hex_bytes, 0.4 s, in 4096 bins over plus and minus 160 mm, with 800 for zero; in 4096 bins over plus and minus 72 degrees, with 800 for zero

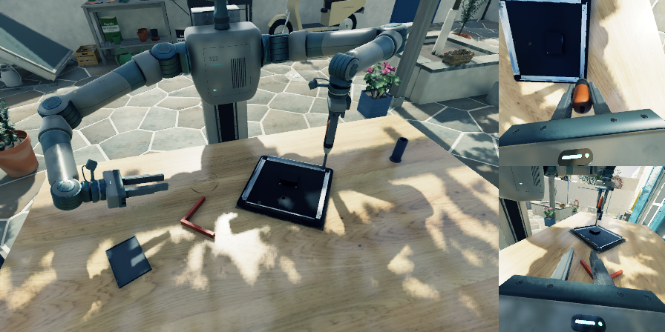R -301 601 639, 84 28 46, 48 0 -88, 40. L 281 565 827, 0 100 0, 16 0 99, 36. Base. Camera 743, -2 64 76, 100 3 0

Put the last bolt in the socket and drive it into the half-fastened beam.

7FF7FE7FD800800800AF57FF807818800800800FFF800800800
